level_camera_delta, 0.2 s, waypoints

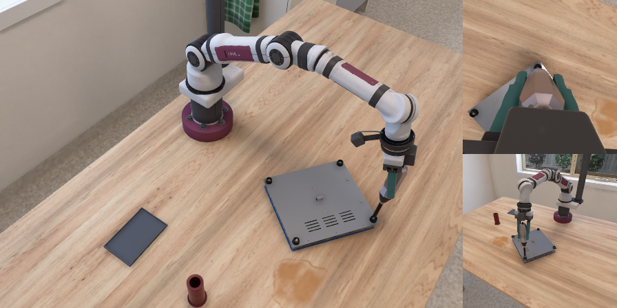R 395 793 551, 23 97 -10, -40 0 -92, 33. Camera 986, 1 77 63, 100 -1 0

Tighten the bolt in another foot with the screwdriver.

R500502500500500500467
